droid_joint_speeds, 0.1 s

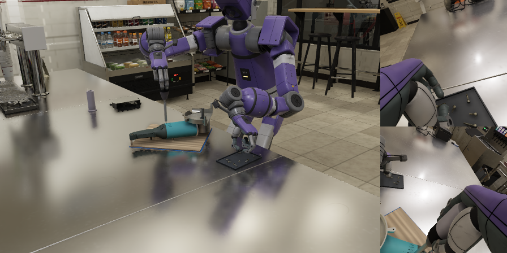R joints 102 35 -54 97 73 -77 10, 572 -57 239, -2 6 -100, 70 71 3, 29, tips 15 24 124, 23 67 126, 6 69 124, -10 43 56. L joints 57 28 -28 99 -7 -106 107, 562 306 35, 31 1 -95, -9 -99 -4, 5, tips 17 -32 106, 18 -62 108, 6 -43 74, -10 -40 66. Torso joints 376. Base. Camera 1572 925 572, -72 -61 -34, -64 77 -2

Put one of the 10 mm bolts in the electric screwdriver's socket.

[0.02, -0.01, 0.01, -0.01, 0.01, -0.01, 0.00, 0.85, 0.000, 0.000, 0.000, 0.000, 0.000, 0.000, 0.000, 0.000, 0.000, 0.000, 0.000, 0.000, 0.00, 0.00, 0.00, 0.01, 0.00, 0.00, 0.00, 0.95, 0.000, 0.000, 0.000, 0.000, 0.000, 0.000, 0.000, 0.000, 0.000, 0.000, 0.000, 0.000, 0.000, 0.000, 0.000, 0.00]
